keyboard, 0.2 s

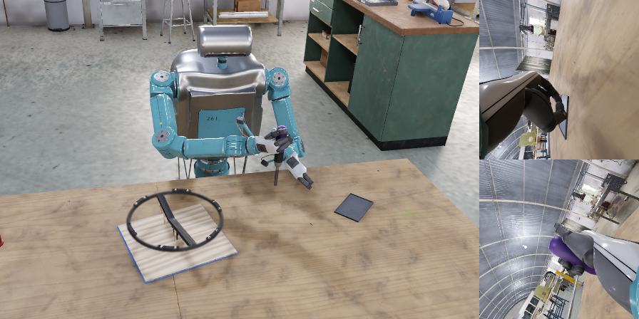R 219 741 1394, 89 -40 22, 22 -5 -97, 0, tips 67 95 78, 21 31 75, 5 28 63. L 313 1033 1518, 62 78 2, -28 20 94, 0, tips 18 -41 105, 20 -53 107, 7 -45 63. Base. Camera 1093, 3 52 85, 100 -5 0

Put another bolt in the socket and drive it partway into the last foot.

L> a17 r3 s9 i1 e7 l4
